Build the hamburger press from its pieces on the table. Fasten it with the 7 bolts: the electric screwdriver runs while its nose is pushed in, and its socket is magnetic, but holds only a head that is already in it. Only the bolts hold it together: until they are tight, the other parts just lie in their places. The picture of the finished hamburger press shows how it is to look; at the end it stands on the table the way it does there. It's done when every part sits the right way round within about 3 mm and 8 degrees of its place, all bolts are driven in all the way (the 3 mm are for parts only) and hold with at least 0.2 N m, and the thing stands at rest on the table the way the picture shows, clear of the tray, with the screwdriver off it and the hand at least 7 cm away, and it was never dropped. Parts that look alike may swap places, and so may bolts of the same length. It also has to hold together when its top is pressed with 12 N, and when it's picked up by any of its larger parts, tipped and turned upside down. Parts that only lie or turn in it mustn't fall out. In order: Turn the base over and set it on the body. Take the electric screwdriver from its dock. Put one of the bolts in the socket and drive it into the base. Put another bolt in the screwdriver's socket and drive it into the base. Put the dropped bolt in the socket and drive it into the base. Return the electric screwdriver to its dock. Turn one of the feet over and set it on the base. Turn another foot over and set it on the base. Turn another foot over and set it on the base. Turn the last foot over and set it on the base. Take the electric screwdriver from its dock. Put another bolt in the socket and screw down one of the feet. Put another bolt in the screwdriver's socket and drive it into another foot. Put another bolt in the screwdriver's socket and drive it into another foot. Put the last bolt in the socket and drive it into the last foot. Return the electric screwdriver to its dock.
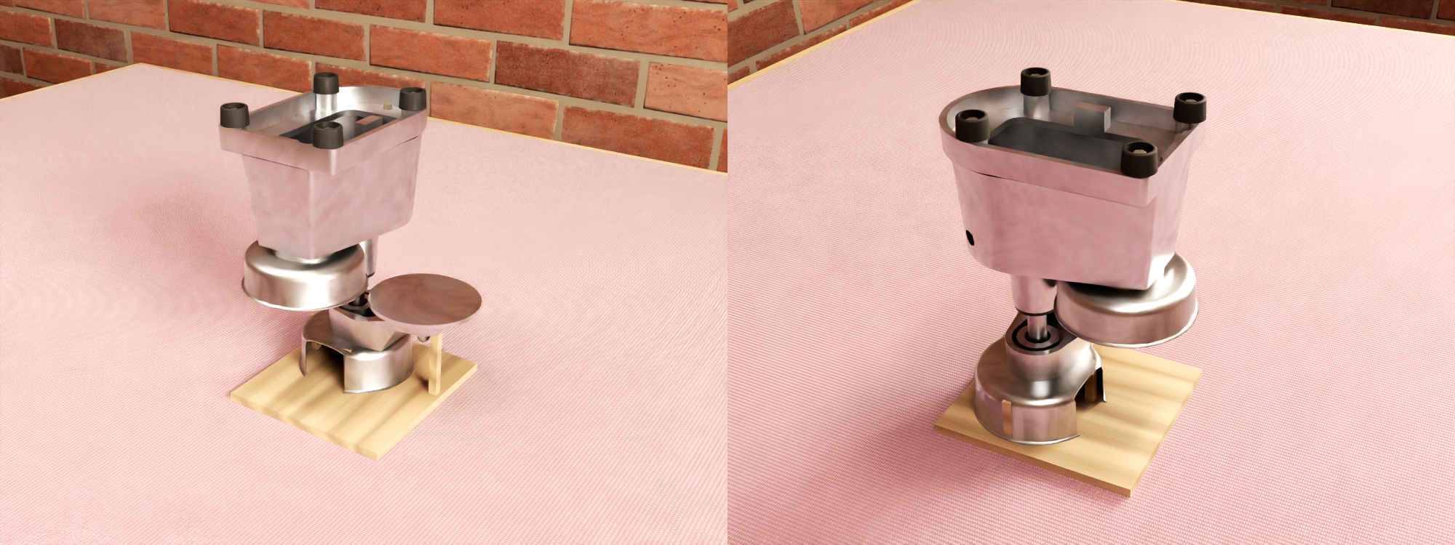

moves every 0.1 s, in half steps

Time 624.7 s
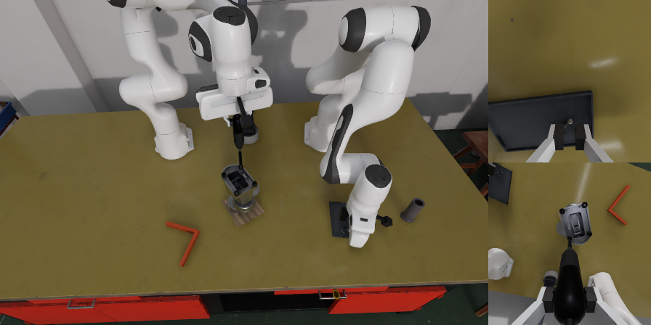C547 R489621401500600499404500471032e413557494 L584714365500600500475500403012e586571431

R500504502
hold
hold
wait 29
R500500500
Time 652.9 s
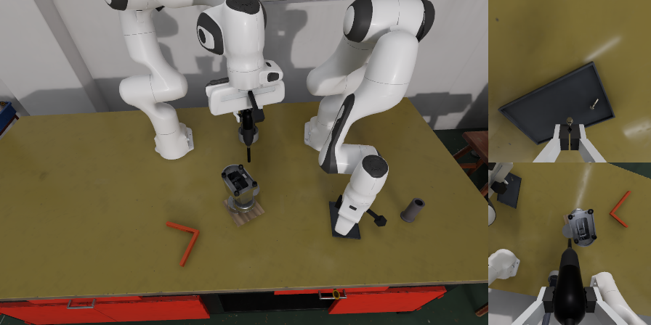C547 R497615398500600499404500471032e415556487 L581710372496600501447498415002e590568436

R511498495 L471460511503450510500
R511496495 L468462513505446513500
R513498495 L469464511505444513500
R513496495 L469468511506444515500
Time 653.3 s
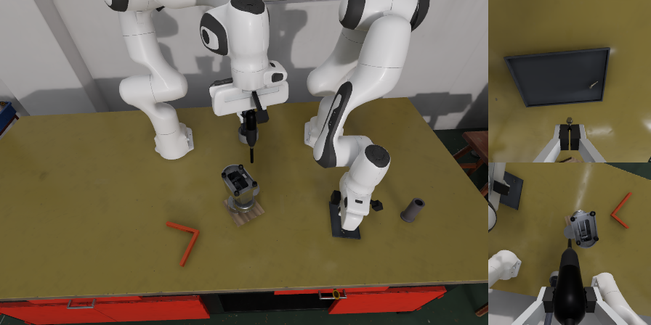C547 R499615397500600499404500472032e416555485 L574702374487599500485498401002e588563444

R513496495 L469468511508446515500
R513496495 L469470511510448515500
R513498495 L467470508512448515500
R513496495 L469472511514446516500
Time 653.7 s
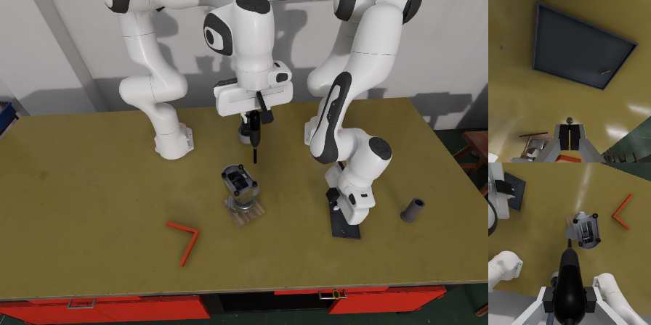C547 R502615396500600499404500472032e417555482 L568696376476597500525506403002e585560451

R513496495 L469472511514448516500
R512498497 L469474511514448516500
R512498497 L471476509516450518500
R512496497 L471478509518450518500
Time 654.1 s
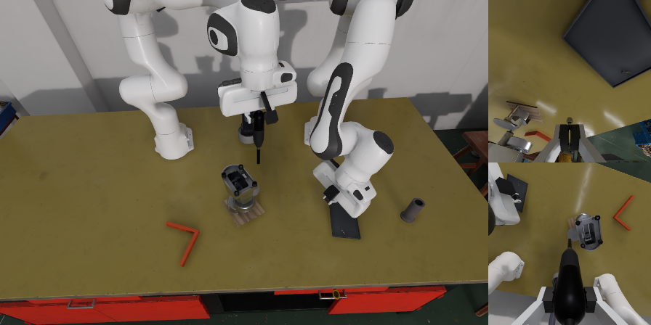C547 R504614396500600499404500472032e417555479 L561691378465594499558521421002e583558456

R513496495 L471478509520450518500
R513498495 L469478511522452519500
R513498495 L471478509524452519500
R513498495 L473482509526454519500
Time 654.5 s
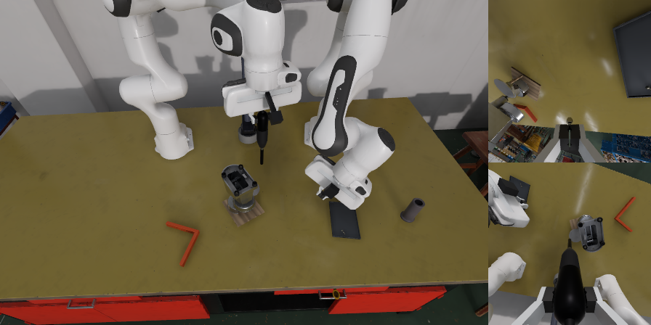C547 R507614395500600499404500471032e418555477 L556687380454589499576538447002e581557461

R511498493 L473482509526454521500
R511498493 L473484509528454521500
R513498495 L471484509528456521500
R513498495 L473484507530458521500
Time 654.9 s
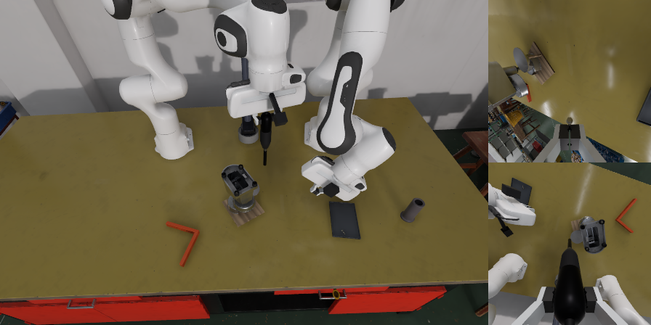C547 R509614394500600499404500472032e419556473 L550683382442581499581557484002e581557463

R513498495 L473484507532460522500
R513498495 L473486507534460522500
R512500497 L473486507536462522500
R511498495 L473488507538464524500
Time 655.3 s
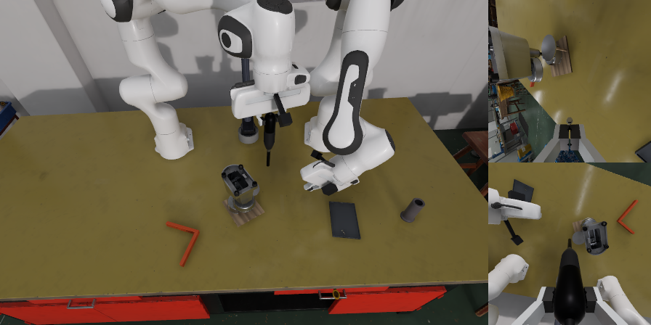C547 R512614393500600499404500471032e420556471 L543680384429570499567569527002e581556464

R511498495 L473488507538466524500
R511500495 L473488509540466524500
R513500495 L475486507540468524500
R513500495 L475488507542470525500
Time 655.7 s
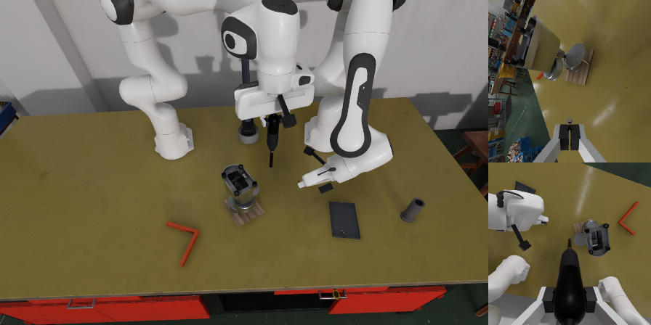C547 R514614391500600499404500472032e421556468 L538677385418557498544565562002e582557462

R513500495 L475488507543472527500
R513500495 L475490509543476527500
R513500495 L475492507545478527500
R513502495 L475490507545478527500
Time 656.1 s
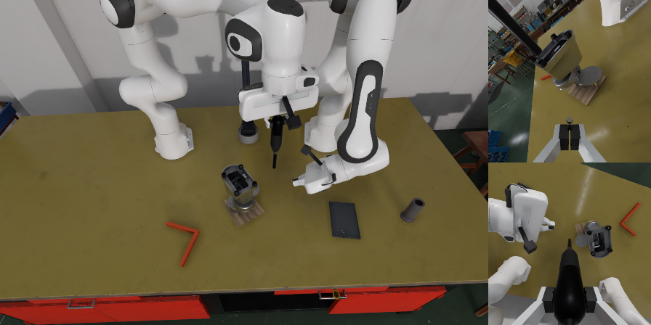C547 R517615390500600499404500472032e422557465 L532675387409542498520546587002e583558459

R513502495 L475490505547480527500
R511502495 L475490507547484527500
R509504495 L475492507545486527500
R511504495 L473492505542488525500
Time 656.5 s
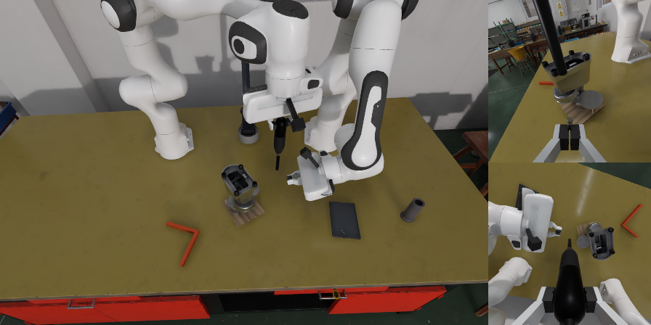C547 R519616389500600499404500471032e423558462 L527673388403524498502516599002e585559453

R511504495 L474494503536492522500
R511506495 L474496503524496517500
R508508497 L475500503515498510500
R506508499 L480502502
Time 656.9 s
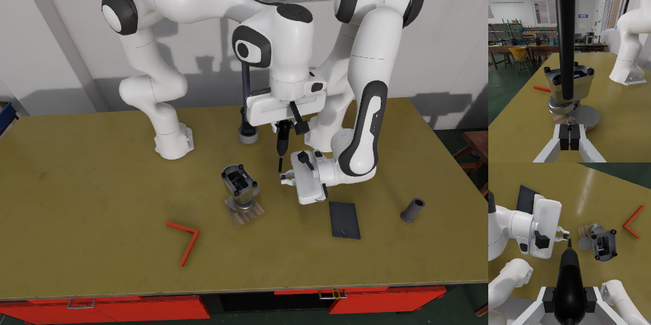C547 R521618389500600499404500471032e423558459 L522673389401515498498499600002e585561448

R502510498 L486502500
R500508498
R500506500 L498500502500498500500
R500500500498502500500
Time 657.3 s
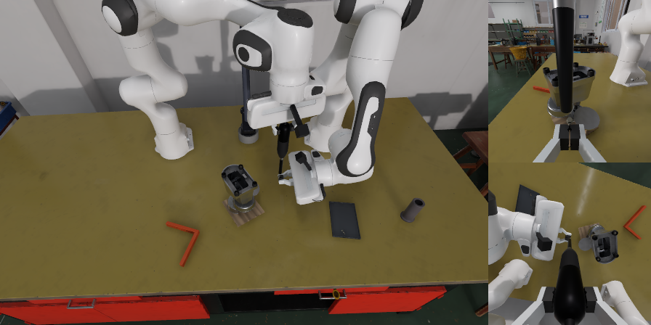C547 R521620388500600499404500472032e424559459 L520673389401515497497499600002e585561448

hold
hold
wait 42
R500502502
R498508504
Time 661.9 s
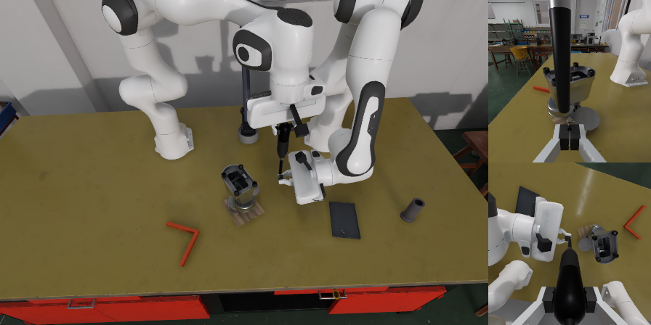C547 R521620389500600498404500472032e424559459 L520673389401515497497499600002e585561448

R495514506
R495518506
R498514504
R500508502 L500498500
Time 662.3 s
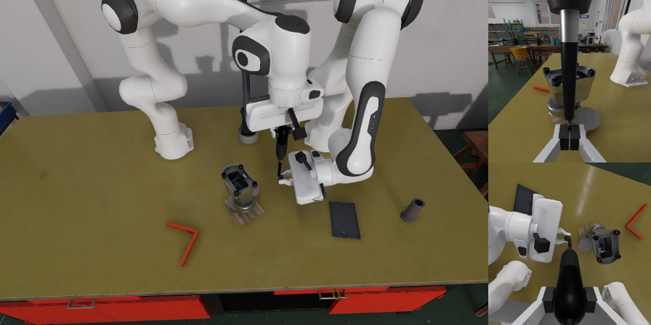C547 R521623390500600499404500472032e423558460 L520673389401515497497499600002e585561448

R500502500
hold
hold
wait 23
R500502500
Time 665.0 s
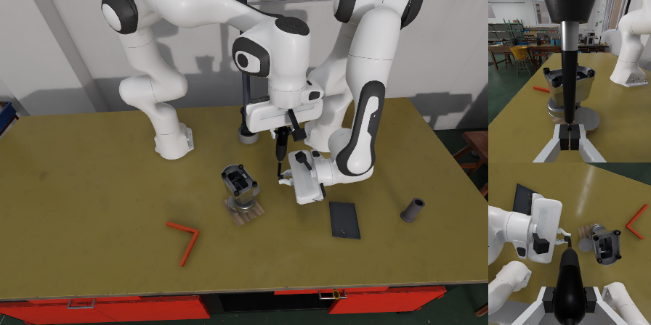C547 R521624390500600498404500472032e423558460 L520673389401515497497499600002e585561448

R500506500
R500508500
R500512500
R500514500
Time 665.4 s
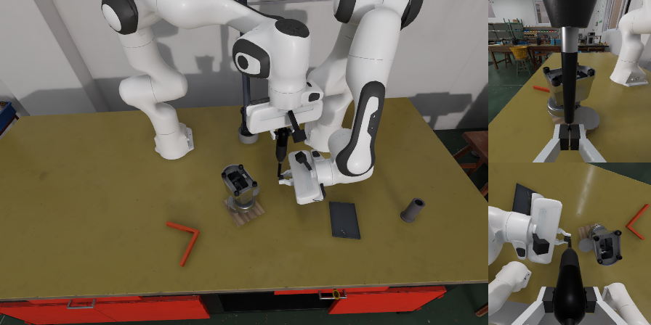C547 R521625390500600498404500472032e423558460 L520673389401515497497499600002e585561448

R500512500
R500510500
hold
hold
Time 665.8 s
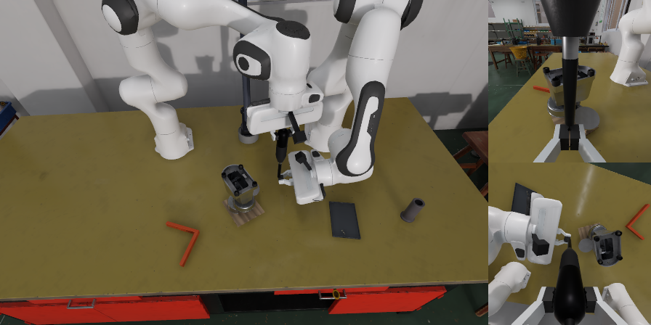C547 R521626390500600498404499472032e423558459 L520673389401515497497499600001e585561448

hold
R500504500
R500500500
R498498502
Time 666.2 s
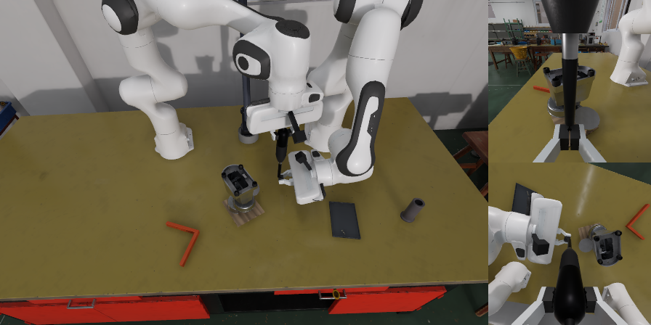C547 R521625389500600498404499472032e423558459 L520673389401515497497499600002e585561448

R498498502
hold
L500500500
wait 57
L500500498500500500514
L500500498500500500512
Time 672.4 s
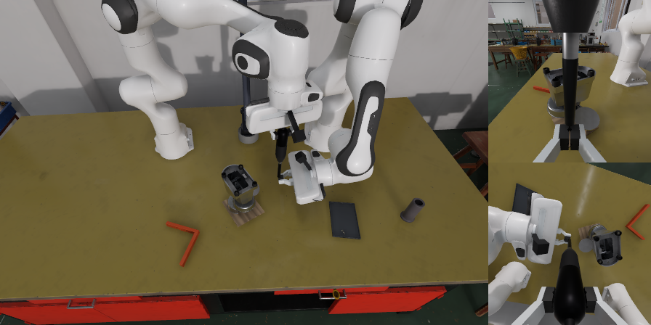C547 R521625390500600498404500472032e423558460 L520673389401515497497500600002e585561448

hold
hold
hold
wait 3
L502500500
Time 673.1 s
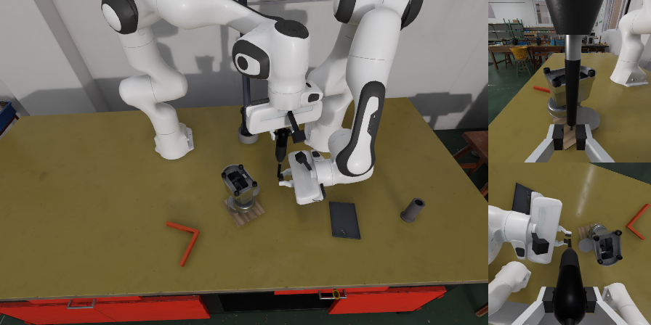C547 R521625390500600498404500472032e423558460 L520673389401515497497500600014e585561448

R502498500 L506498501
R502496500 L512498499
R502490500 L522500498498502498500
R500480500 L535502496495502493500
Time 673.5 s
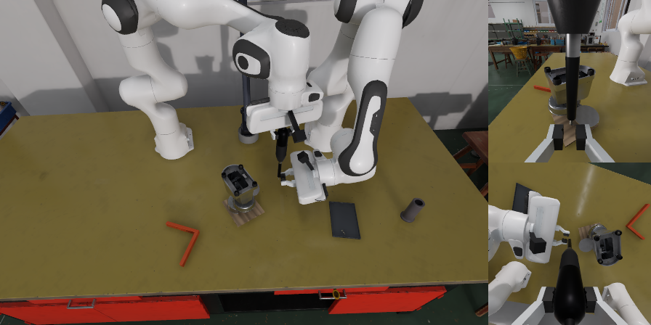C547 R521625390500600498404500472032e423558460 L523673389401515498498500600014e585561449

R494468497 L545506491488504485500
R487460494 L554514486481506476497
R469460489 L557522480474508465507
R449466484 L559528478468512458500
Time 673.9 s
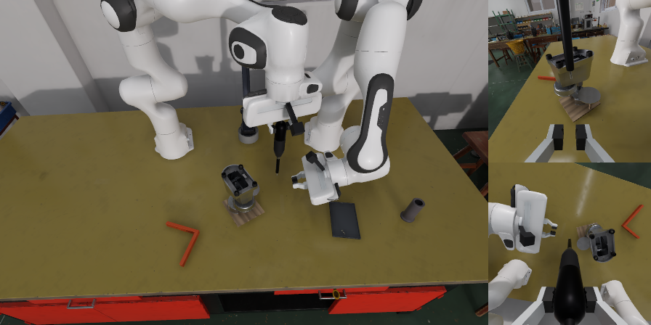C547 R519619389500600498404500472032e422558462 L532675387404527499501510599014e586560452

R432478476 L557530476467514454515
R426494474 L557532474469516454500
R438508475 L553534472471520453486
R456516481 L553538472471522453500
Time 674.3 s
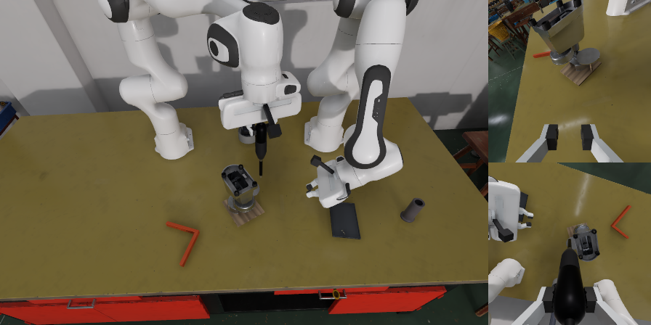C547 R504616384501600499404500472032e419556470 L546682381419559499522531592026e585559455

R475518489 L551538471473524453500
R488516497 L551540473475526455500
R498510500 L549540471477528455500
R502506502 L549542471479528453500
